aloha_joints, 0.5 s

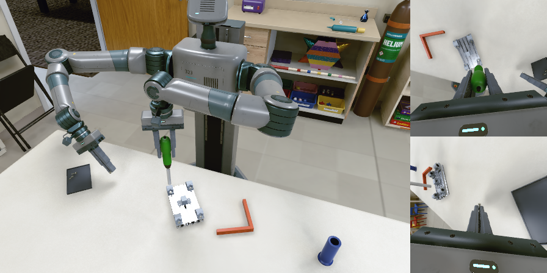R joints 95 71 -111 118 -67 47 27, 501 -261 59, 6 60 -80, 13 -80 -59, 3. L joints 104 19 -84 108 -74 95 -64, 507 10 238, 0 0 -100, 43 -90 0, 36. Torso joints 600. Base. Camera 1135 379 889, -73 -27 -63, -35 94 1
[1.816, 0.329, -1.474, 1.883, -1.300, 1.658, -1.120, 0.28, 1.664, 1.234, -1.941, 2.061, -1.172, 0.826, 0.467, 0.02, 0.600, 0.000, 0.000, 0.000]

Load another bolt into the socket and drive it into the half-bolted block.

[1.817, 0.329, -1.473, 1.883, -1.299, 1.659, -1.121, 0.21, 1.368, 1.207, -1.751, 2.075, -0.927, 0.588, -0.352, 0.00, 0.600, 0.000, 0.000, 0.000]
